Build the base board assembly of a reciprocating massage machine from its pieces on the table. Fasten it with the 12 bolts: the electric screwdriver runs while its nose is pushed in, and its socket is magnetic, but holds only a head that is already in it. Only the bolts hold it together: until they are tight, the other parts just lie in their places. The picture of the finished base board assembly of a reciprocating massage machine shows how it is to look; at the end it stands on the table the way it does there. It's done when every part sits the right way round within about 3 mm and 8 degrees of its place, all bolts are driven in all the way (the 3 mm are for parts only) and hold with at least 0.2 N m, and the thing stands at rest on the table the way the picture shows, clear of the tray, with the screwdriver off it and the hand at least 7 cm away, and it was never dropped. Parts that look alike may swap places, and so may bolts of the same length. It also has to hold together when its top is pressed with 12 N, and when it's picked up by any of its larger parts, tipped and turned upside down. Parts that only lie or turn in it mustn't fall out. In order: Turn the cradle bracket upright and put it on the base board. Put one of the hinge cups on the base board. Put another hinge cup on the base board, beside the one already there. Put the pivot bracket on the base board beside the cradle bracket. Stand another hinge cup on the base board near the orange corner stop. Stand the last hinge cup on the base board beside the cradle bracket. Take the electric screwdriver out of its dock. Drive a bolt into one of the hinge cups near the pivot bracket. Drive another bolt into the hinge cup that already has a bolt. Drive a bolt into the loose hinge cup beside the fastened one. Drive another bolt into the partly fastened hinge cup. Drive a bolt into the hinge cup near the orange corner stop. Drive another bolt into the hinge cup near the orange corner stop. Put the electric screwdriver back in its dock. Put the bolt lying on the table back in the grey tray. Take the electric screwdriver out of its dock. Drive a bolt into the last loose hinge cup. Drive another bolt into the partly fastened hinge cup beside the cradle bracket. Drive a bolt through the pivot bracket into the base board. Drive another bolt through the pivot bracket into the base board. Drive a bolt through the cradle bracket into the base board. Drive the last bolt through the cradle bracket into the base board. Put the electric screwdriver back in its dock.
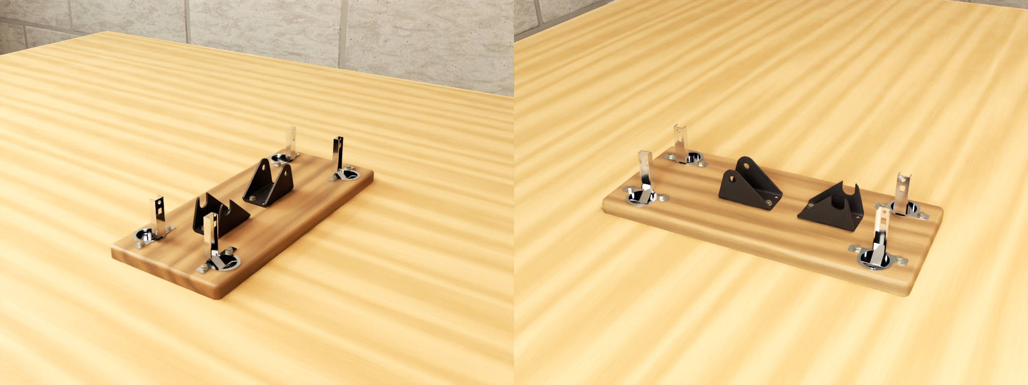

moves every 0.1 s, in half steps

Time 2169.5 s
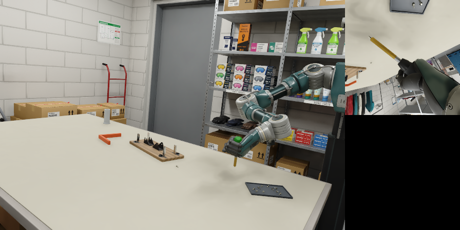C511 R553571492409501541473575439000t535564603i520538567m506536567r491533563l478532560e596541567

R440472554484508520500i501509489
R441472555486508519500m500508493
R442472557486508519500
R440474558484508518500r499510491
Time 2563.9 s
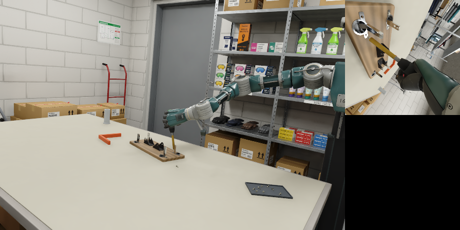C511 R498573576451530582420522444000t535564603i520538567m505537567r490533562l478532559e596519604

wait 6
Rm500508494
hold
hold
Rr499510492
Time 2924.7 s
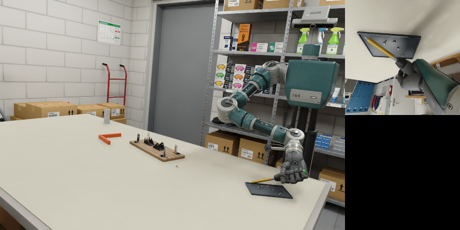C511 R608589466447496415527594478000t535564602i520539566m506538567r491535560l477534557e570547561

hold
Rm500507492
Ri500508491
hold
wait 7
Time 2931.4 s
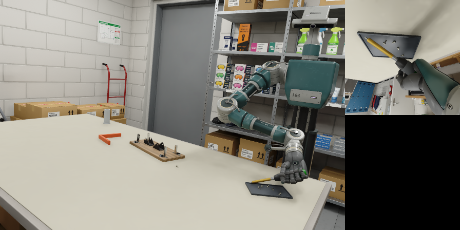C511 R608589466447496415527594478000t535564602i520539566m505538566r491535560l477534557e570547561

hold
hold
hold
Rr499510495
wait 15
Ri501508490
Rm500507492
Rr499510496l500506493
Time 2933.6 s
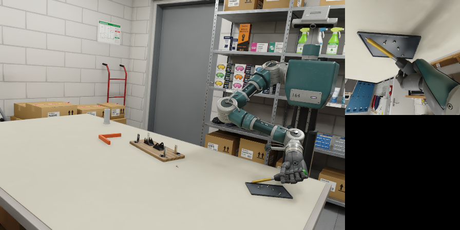C511 R608589466447496415527594478000t535564602i520538566m506538566r490535560l477534557e570547561

hold
hold
Rm500507493
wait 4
Ri500509491
hold
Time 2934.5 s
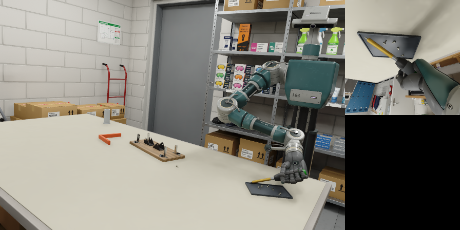C511 R608589466447496415527594478000t535564602i520538566m506538566r490535560l477534557e570547561

hold
hold
hold
hold
Rl501506492
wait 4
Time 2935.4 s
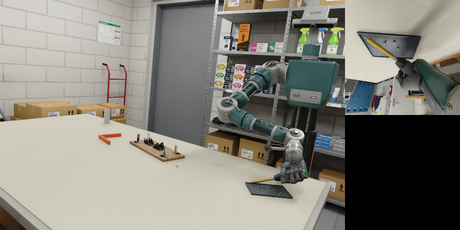C511 R608589466447496415527594478000t535564602i520538566m506538566r490535560l477534557e570547561

Rm499507493
Rr499510495
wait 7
R503496501
R501488502497502499500m500508494
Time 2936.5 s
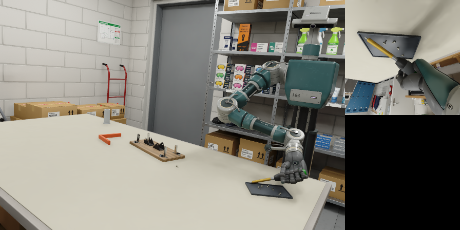C511 R608589466447496415527594478000t535564602i520538566m505538566r491535560l477534557e570547561

R499474503493504499500
R498460505488504497500
R496454506486506497500r498510496e490492507
R496462506487504499500m500507493
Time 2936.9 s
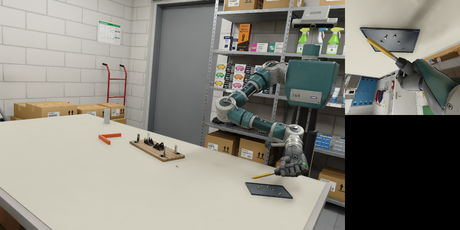C511 R607581467444490418528591470000t535564602i520539566m505538567r490535560l477534557e569547562

R500474504491502499500
Ri501509491
R503496501
hold
hold
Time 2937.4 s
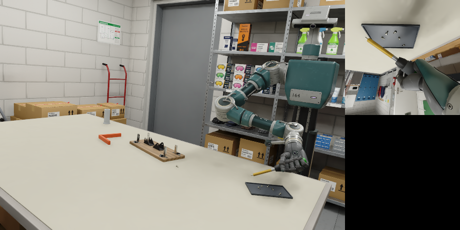C511 R607578468443486419528590466000t535564602i520539566m505538567r490535560l477534557e568546563

hold
Rr499510495
hold
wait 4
Rm500507492
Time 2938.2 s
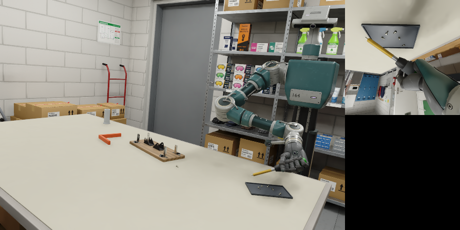C511 R607578468443486419528590466000t535564602i520539566m505538567r490535560l477534557e568546563

Re512530519
Rl500506493e525554537
Re531558541
Re536554539
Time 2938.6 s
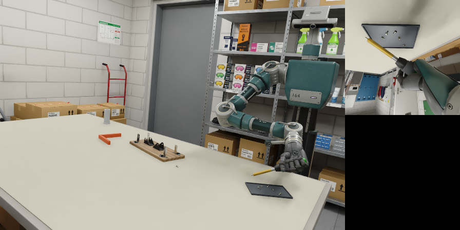C511 R607578468443487419528590466000t535564602i520539566m506538566r490535560l477534557e572555570

R504498500500500500500e540554537
Re543552536
Rm500507493e548548536
Re553546534
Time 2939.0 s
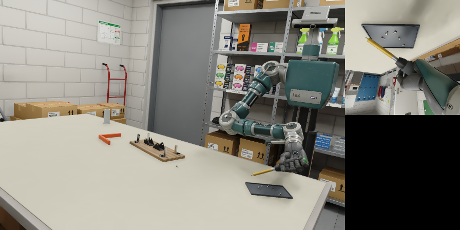C511 R607578468443487419528590466000t535564602i520539566m506538566r490535560l477534557e582567578

R503500501e543534525
hold
Rl501507493
hold
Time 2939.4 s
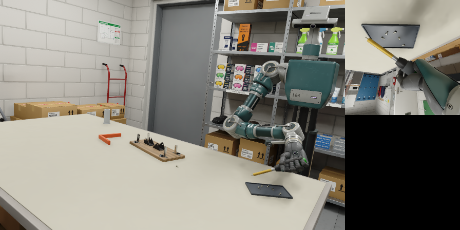C511 R607578468443486419528590465000t535564602i520539566m506538566r490535560l477534557e588571581

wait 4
Rl500506492
Ri500509491
Rr499510496
hold
hold
R499498503
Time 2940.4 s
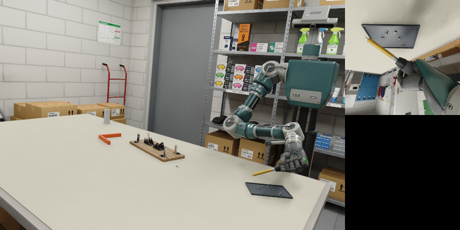C511 R607578468443486419528590465000t535564602i520539566m506538566r490535560l477534557e588571581

R489492511495502498500
R476488521490504498500
R459482537485508495500
R441476551478510494500
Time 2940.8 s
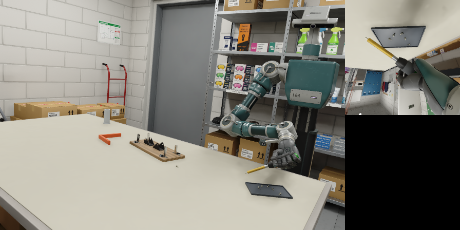C511 R599575474439481423528585456000t535564602i520539566m506538566r490535560l477534557e585571588

R435474558476510495500r499510495
R435474558476510495500
R438476559478512494500
R440476558478512494500
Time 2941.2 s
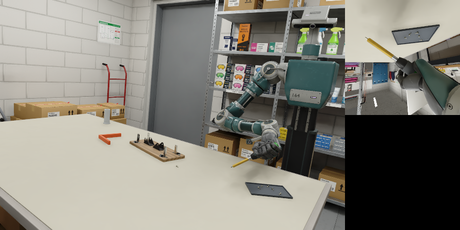C511 R584569487432471433528574439000t535564602i520539566m506538566r491535560l477534557e580568605

R439476556478512494500
R437478557480514493500m499507493
R435480558480514493500
R435480558478514494500
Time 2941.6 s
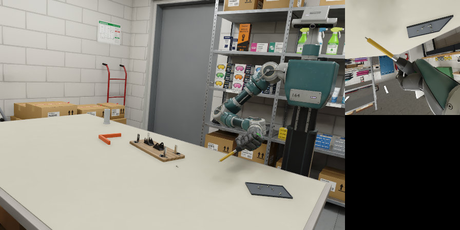C511 R569564500424465445525562426000t535564602i520539566m505538566r491535560l477534557e579564620

R435480558480514493500
R435480558480514493500
R434482559480516493500
R434482559481516491500e498472546
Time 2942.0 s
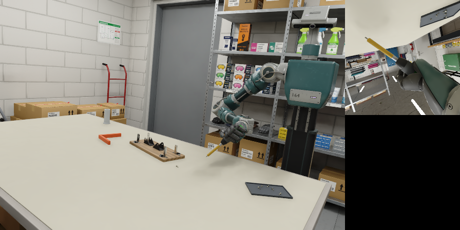C511 R554560514417462459520548415000t535564602i520539566m505538566r491535560l477534557e579558632

R434482559481516491500
R436484560482516493500e497468540
R437486561482516493500
R435486562481518491500m500508493
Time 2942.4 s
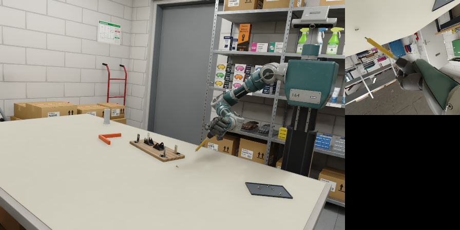C511 R539557527411463474513535407000t535564602i520539566m505538566r491535560l477534557e578551641

R434486560483518490500l501506492e495468530
R436486560483518490500
R436488560483518490500
R437490561483518490500r498510496e495468524
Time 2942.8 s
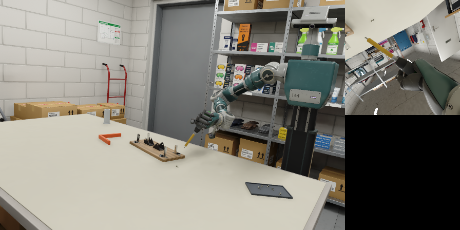C511 R524555541406467491502521402000t535564602i520539566m505538566r491535560l477534557e578545648

R434490560485518489500i501509492
R434490560485518489500m500507493
R436490560485518489500
R438490559485520489500
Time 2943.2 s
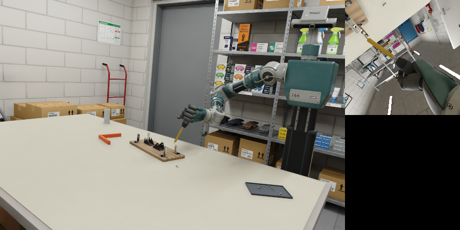C511 R509553555403475506491510401000t535564602i520539566m505538566r490535560l477534557e577539652

R437490561486520488500e497478512
R436492564486520487500i501508491
R432494566486520487500r499510495e498480510
R430494565486522487500
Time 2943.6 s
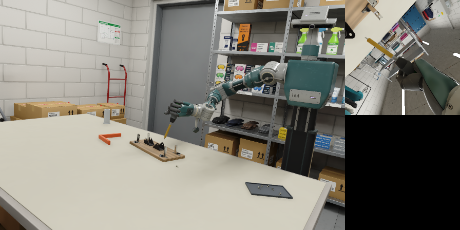C511 R493553570404486523477501403000t535564602i520539566m505538566r490535560l477534557e577534655

R428494565486522487500e497486503
R429494567485522485500
R430494566487522484500m501507493
R430496566487522484500e486482497
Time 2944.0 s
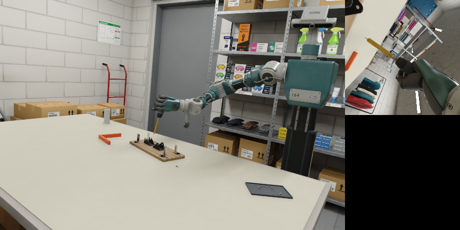C511 R477553585408500540461495408000t535564602i521539566m506538566r490535560l477534557e576532655

R430494566489522483500
R430494566489522483500m500507493
R432494564489522483500i500508491e473474488
R433496563489522483500
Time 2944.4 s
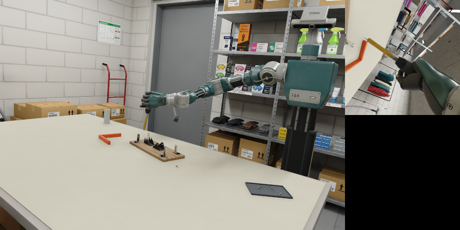C511 R461553600417514554445493417000t535564602i520539566m506538566r490535560l478534557e571527653

R437500561490522482500
R445506556490520482500m499507493l500506493
R461516541492516486500
R479530526495512489500
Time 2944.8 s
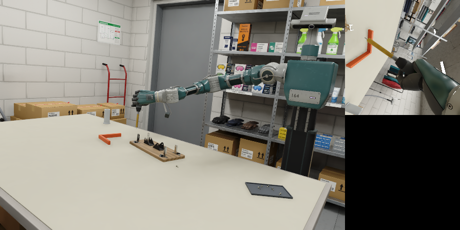C511 R450557611427527563433495426000t535564602i520539566m505538566r490535560l477534557e565522649

R491542515496508491500
R498548505497508493500
R503550501497506493500
R503544501497506493500
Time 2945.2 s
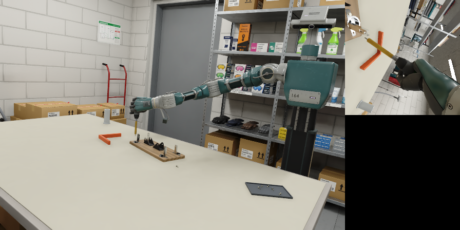C511 R449568613433532567429498430000t535564602i520539566m505538566r490535560l477534557e565530644

R503532503
R503518503497502499500l501507493
R503508501
R503498501497500499500
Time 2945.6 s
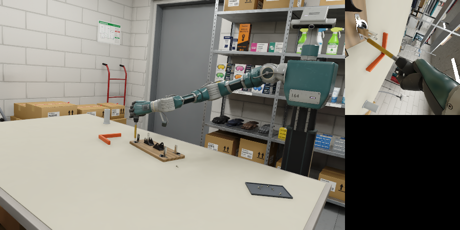C511 R448572613434533568428498431000t535564602i520539566m505538566r490535560l478534557e565534642

R504496500
hold
Rm500507493
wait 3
Rl500506493
hold
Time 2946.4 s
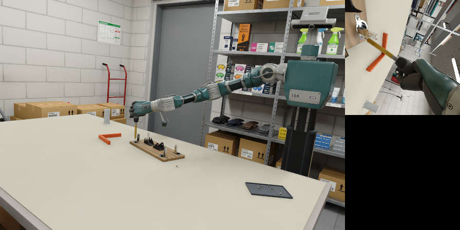C511 R449572613434534567428498431000t535564602i520539566m505538566r490535560l478534557e565533642

hold
hold
hold
hold
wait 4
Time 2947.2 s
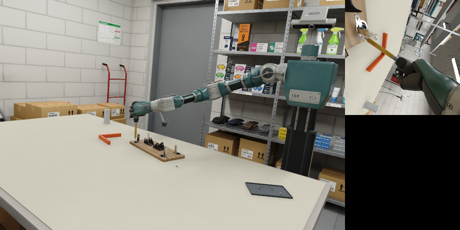C511 R449572613434534567428498431000t535564602i520539566m505538566r490535560l477534557e565533642

hold
Rr498510496
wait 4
Rr499510496
hold
hold
hold
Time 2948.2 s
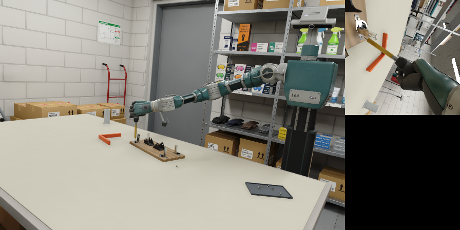C511 R449572613434534567428498431000t535564602i520539566m505538566r490535560l477534557e565533642

Rm501507492r499510495
hold
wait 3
Rm500507493
hold
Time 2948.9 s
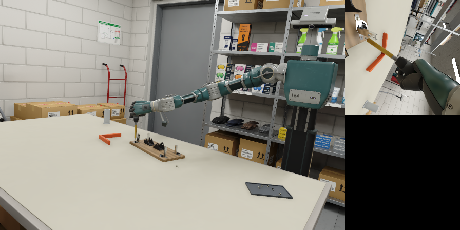C511 R449572613434534567428498431000t535564602i520539566m506538566r490535560l477534557e565533642

Rm499507493
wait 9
Rl500506492
hold
hold
hold
hold
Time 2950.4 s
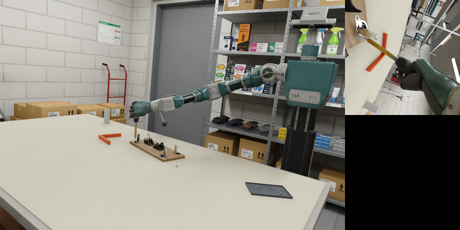C511 R449572613434534567428498431000t535564602i520539566m505538566r490535560l477534557e565533642

hold
Rl501506493
hold
hold
hold
Rm500507493
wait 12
Ri500509491
hold
hold
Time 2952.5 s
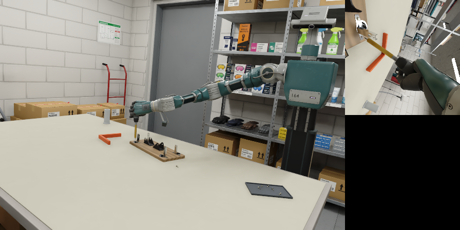C511 R449572613434534567428498431000t535564602i520539566m505538566r490535560l477534557e565533642

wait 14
Ri501508491
Rl501507493
hold
hold
hold
hold
hold
Rl500506493
hold
hold
hold
Rm500508494
hold
hold
hold
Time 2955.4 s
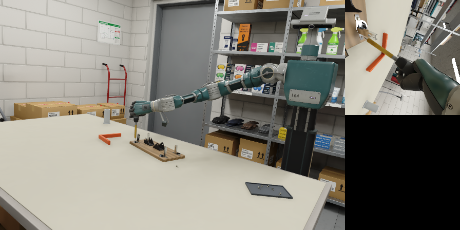C511 R449572613434534567428498431000t535564602i520539566m506538567r490535560l477534557e565533642

Ri500508491m500507493
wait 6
Rr498510496
hold
hold
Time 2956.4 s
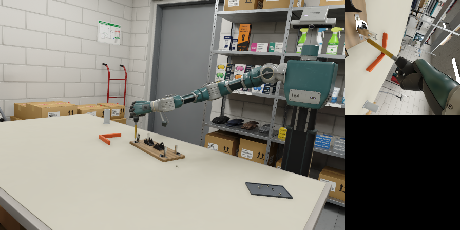C511 R449572613434534567428498431000t535564602i520539566m506538567r490535560l477534557e565533642

hold
Rm500507492
hold
hold
Rr499510496
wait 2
Rr499510495
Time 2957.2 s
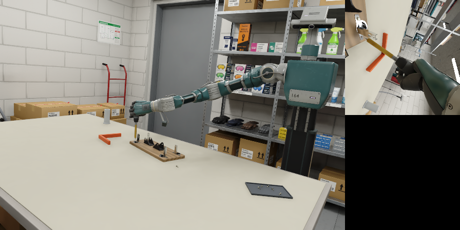C511 R449572613434534567428498431000t535564602i520539566m506538566r490535560l477534557e565533642

R504498500e498498494
R505502502
R505506502498502501500
R507508501
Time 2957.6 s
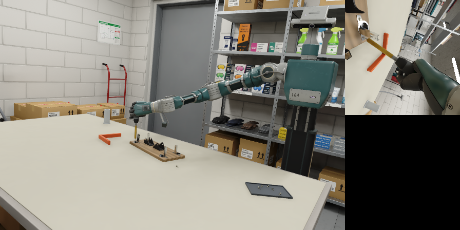C511 R449573614435534568427497431000t535564602i520539566m506538566r490535560l477534557e565534641

R504504500m500507493
R505500502
R503500503
R503498503
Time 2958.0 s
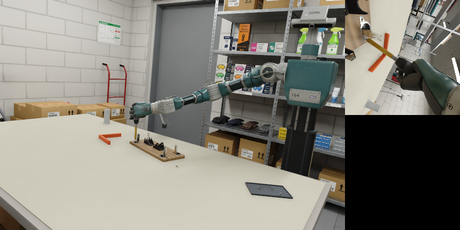C511 R449575614435534568427497432000t535564602i520539566m506538566r490535560l477534557e565534641

hold
R504494500500500500500l500506492
R504494498503500501500
R504494498
R505496496503500501500
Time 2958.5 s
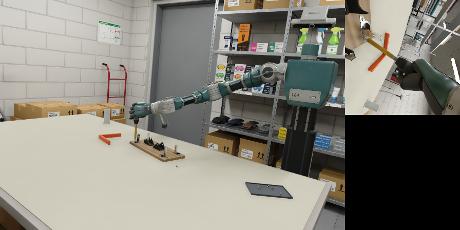C511 R449574614435533568427498432000t535564602i520539566m506538566r490535560l477534557e565535641

R507494495504500500500
R507494495504500500500
R505492496503500501500
R505494496503500501500
